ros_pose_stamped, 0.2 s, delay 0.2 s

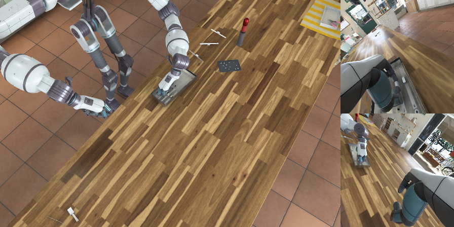R 558 -581 283, 0 0 -100, 86 51 0, 17, tips 25 32 133, 26 85 135, 9 55 93. L 633 -126 8, 0 0 -100, 9 100 0, 5, tips 24 -39 134, 27 -73 135, 8 -55 79. Base. Camera 1247 -948 1469, -29 42 -86, 82 57 0
right_pose: {position: {x: 0.5580, y: -0.5812, z: 0.2835}, orientation: {x: 0.497, y: 0.868, z: 0.001, w: 0.002}}
right_gripper: {position: 0.0173}
right_thumb: {thumb_x: 0.0245, thumb_y: 0.0320, thumb_z: 0.1330}
right_index: {index_x: 0.0258, index_y: 0.0846, index_z: 0.1348}
right_middle: {middle_x: 0.0087, middle_y: 0.0548, middle_z: 0.0926}
left_pose: {position: {x: 0.6334, y: -0.1259, z: 0.0081}, orientation: {x: 0.043, y: 0.999, z: -0.001, w: 0.001}}
left_gripper: {position: 0.0053}
left_thumb: {thumb_x: 0.0242, thumb_y: -0.0386, thumb_z: 0.1336}
left_index: {index_x: 0.0269, index_y: -0.0731, index_z: 0.1350}
left_middle: {middle_x: 0.0085, middle_y: -0.0555, middle_z: 0.0789}
base: {forward: 0.0000, left: 0.0000, turn_left: 0.000}

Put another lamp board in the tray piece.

right_pose: {position: {x: 0.5581, y: -0.5812, z: 0.2833}, orientation: {x: 0.497, y: 0.868, z: 0.001, w: 0.002}}
right_thumb: {thumb_x: 0.0245, thumb_y: 0.0318, thumb_z: 0.1330}
right_index: {index_x: 0.0258, index_y: 0.0848, index_z: 0.1349}
right_middle: {middle_x: 0.0088, middle_y: 0.0539, middle_z: 0.0929}
left_pose: {position: {x: 0.6336, y: -0.1258, z: 0.0075}, orientation: {x: 0.043, y: 0.999, z: -0.001, w: 0.000}}
left_gripper: {position: 0.0193}
left_thumb: {thumb_x: 0.0241, thumb_y: -0.0290, thumb_z: 0.1340}
left_index: {index_x: 0.0249, index_y: -0.0863, index_z: 0.1349}
left_middle: {middle_x: 0.0085, middle_y: -0.0540, middle_z: 0.0859}
